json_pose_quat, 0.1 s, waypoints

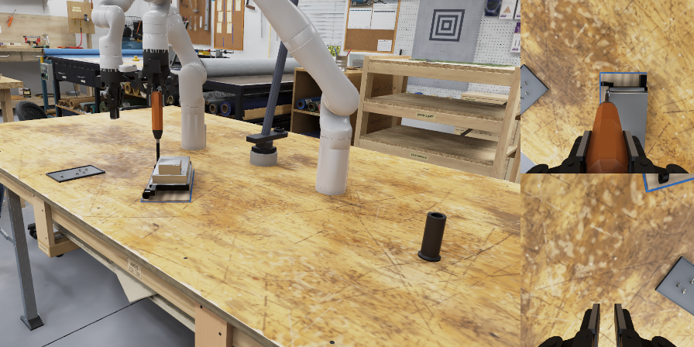R 375 -371 931, -1 0 -100, 83 55 0, 15. L 368 -129 1006, 0 0 -100, -75 66 0, 32. Camera 1137 976 1203, -72 -62 -31, -67 74 5
{"right": {"position": [0.375, -0.371, 0.931], "rotation": [0.003, -0.472, -0.881, 0.000], "gripper": 0.015}, "left": {"position": [0.368, -0.129, 1.006], "rotation": [0.001, -0.410, 0.912, -0.001], "gripper": 0.032}}

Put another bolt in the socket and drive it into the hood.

{"right": {"position": [0.374, -0.371, 0.930], "rotation": [0.006, -0.473, -0.881, -0.002], "gripper": 0.016}, "left": {"position": [0.368, -0.129, 1.002], "rotation": [-0.001, -0.410, 0.912, -0.003], "gripper": 0.000}}
